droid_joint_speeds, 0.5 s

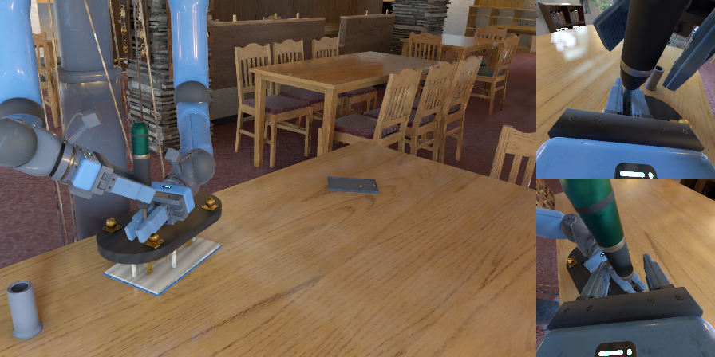R joints 12 9 97 63 -99 99, 514 -109 216, 15 86 -49, 99 -14 6, 60. L joints -25 4 79 75 -34 95, 529 -128 139, 50 -83 -24, -86 -51 -5, 14. Torso joints 724. Base. Camera 1291 -403 573, -74 55 -38, 58 81 3

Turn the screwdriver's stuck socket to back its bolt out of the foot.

[0.00, 0.00, -0.01, 0.00, 0.00, 0.00, 0.37, 0.00, 0.00, -0.01, 0.02, 0.00, -0.03, 0.69, 0.000, 0.000, 0.000, 0.000]
